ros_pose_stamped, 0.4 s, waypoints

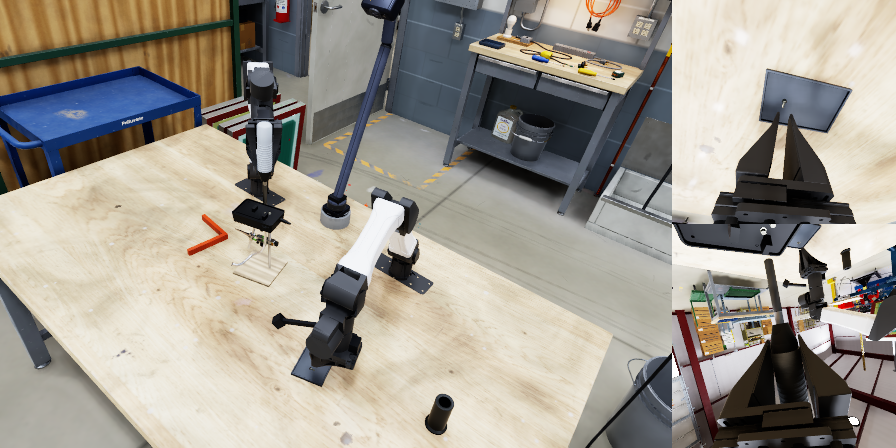R 328 5 331, 59 68 -42, -76 66 0, 36. L 491 339 40, 0 0 -100, -95 -33 1, 13. Camera 1019 725 921, -65 -46 -60, -63 77 9
right_pose: {position: {x: 0.3280, y: 0.0054, z: 0.3309}, orientation: {x: -0.350, y: 0.768, z: 0.222, w: 0.488}}
right_gripper: {position: 0.0356}
left_pose: {position: {x: 0.4912, y: 0.3385, z: 0.0399}, orientation: {x: 0.814, y: -0.580, z: -0.001, w: 0.002}}
left_gripper: {position: 0.0129}

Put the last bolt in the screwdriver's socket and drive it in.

right_gripper: {position: 0.0256}
left_pose: {position: {x: 0.4908, y: 0.3388, z: 0.0364}, orientation: {x: 0.828, y: -0.560, z: -0.001, w: 0.002}}
